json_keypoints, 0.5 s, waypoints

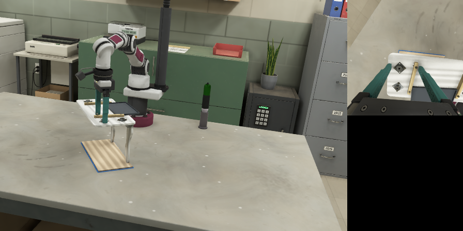R 544 14 208, 0 0 -100, -79 -61 1, 76. Camera 1778 473 669, -94 -15 -32, -19 98 9
{"arm": {"points": [544.9, 14.3, 327.8, 582.5, 43.2, 207.5, 506.2, -15.6, 208.1]}}

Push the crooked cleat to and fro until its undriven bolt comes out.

{"arm": {"points": [545.2, 14.8, 344.8, 584.0, 23.1, 224.6, 505.6, 5.6, 225.0]}}
